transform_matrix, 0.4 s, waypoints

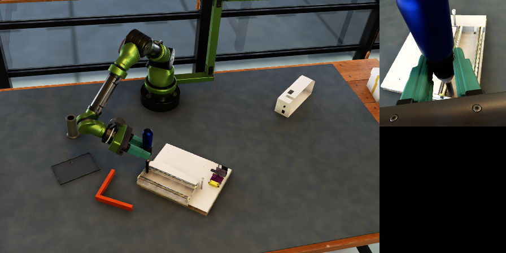R 421 -127 134, 32 86 -41, 94 -35 0, 30. Camera 1477 -307 1243, -70 21 -68, 23 97 7
matrix: 0.138 0.939 0.316 0.421 0.386 -0.345 0.856 -0.127 0.912 0.004 -0.410 0.134; gripper: 0.030

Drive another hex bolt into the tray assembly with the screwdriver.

matrix: 0.132 0.940 0.313 0.418 0.387 -0.340 0.857 -0.126 0.912 0.008 -0.409 0.134; gripper: 0.020
